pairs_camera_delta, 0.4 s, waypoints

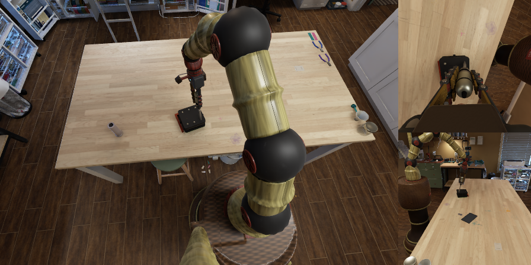R -4 -164 937, 9 59 80, 39 72 -57, 32. Base. Camera 1000, 0 -42 -91

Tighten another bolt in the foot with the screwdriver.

position x=-17 y=-28 z=+30 rotation rx=-13.6 ry=+5.2 rz=-1.9 grip=-32 | base forward=+0 left=+0 turn_left=+0.0
